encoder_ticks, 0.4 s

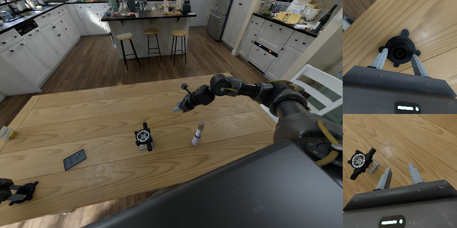R joints 62 54 -72 117 -49 -25 -88, 549 -218 970, 50 44 -74, 67 -74 1, 46. L joints 73 62 -118 54 -49 17 37, 434 676 792, 0 -1 -100, 80 60 0, 64. Torso joints 797. Base. Camera 121 -26 1487, 59 -22 -78, -35 -94 0
2757,2668,1227,3383,1494,1767,1052,46,2881,2756,707,2664,1488,2238,2466,64,797,0,0,2048

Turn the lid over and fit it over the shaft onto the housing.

2756,2668,1227,3383,1495,1767,1051,46,2862,2746,710,2647,1502,2245,2467,64,797,0,0,2048
